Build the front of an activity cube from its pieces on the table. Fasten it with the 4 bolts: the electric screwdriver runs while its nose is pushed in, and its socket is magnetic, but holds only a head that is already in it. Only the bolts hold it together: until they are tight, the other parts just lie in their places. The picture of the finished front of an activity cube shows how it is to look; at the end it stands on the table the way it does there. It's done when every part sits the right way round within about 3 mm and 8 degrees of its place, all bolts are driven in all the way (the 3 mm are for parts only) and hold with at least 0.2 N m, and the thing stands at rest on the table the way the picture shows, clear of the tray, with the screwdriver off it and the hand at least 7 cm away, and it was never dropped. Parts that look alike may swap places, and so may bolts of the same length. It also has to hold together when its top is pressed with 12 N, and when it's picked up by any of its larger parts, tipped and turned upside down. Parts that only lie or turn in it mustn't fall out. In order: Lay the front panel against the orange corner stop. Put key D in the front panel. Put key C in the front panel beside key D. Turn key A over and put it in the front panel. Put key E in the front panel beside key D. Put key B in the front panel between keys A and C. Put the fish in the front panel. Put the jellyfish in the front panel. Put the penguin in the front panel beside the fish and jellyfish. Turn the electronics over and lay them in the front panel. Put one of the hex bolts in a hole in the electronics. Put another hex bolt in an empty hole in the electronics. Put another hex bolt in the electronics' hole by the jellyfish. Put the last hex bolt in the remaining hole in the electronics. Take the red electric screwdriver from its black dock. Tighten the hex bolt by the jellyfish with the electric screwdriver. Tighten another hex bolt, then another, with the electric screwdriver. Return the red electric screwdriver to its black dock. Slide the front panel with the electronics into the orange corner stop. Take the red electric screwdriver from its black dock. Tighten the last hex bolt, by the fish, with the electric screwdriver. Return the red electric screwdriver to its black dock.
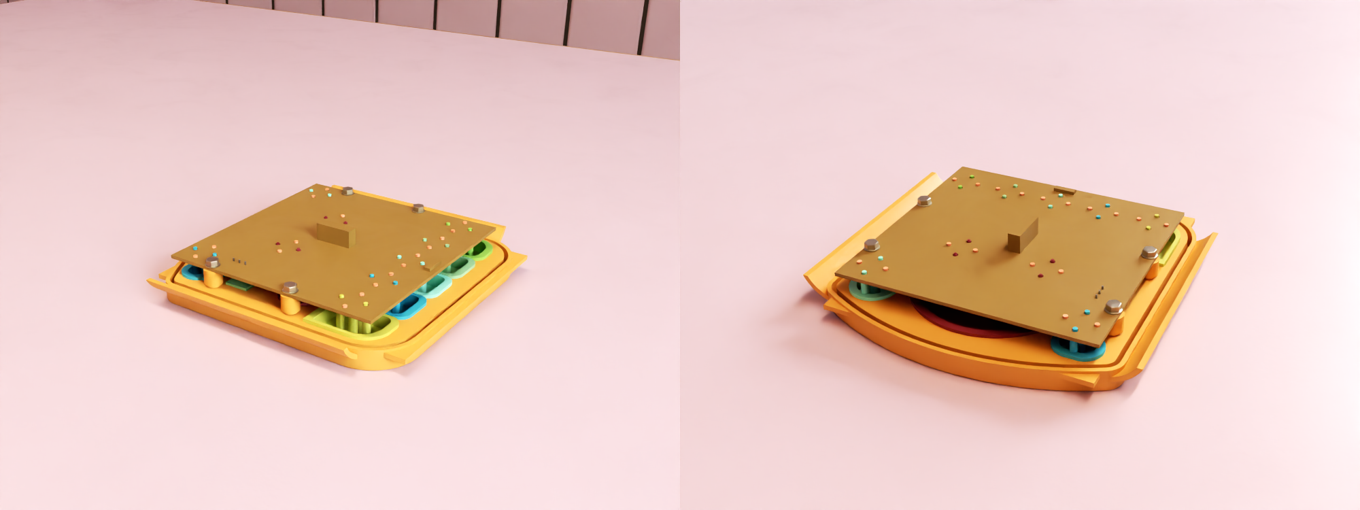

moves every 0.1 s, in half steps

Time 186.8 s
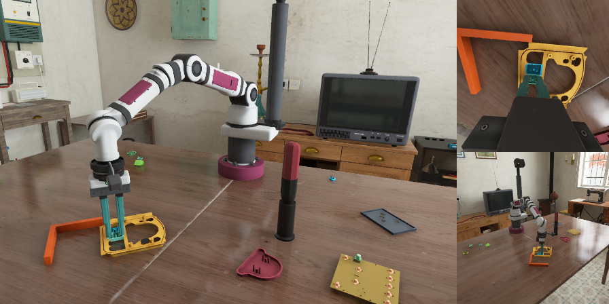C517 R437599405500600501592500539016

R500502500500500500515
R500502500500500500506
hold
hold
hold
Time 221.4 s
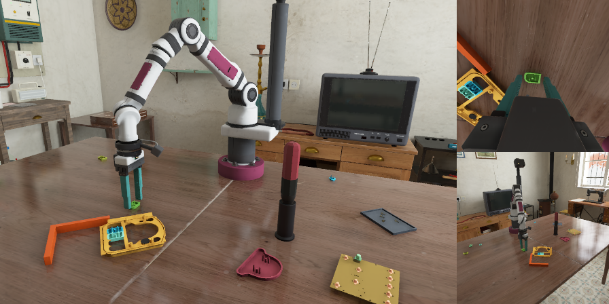C517 R435600445500600500528500596046

hold
R500500500500500500481
hold
hold
hold
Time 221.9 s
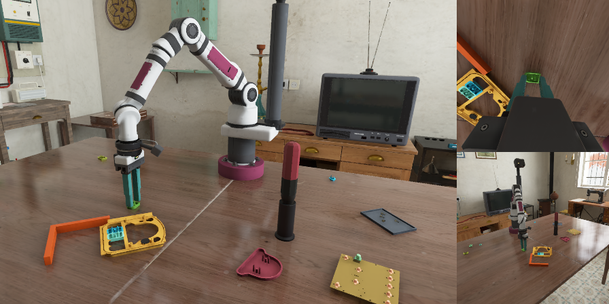C517 R435600446500600500528500596027

hold
R500502500
R499504497
R499504497
R500502500
R500500500500500500486
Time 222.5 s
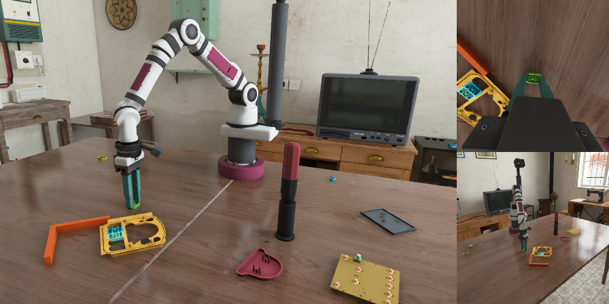C517 R435600445500600500528500596027

R500500500
hold
hold
hold
hold
R500500500500500500496
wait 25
R500496500
R500482500
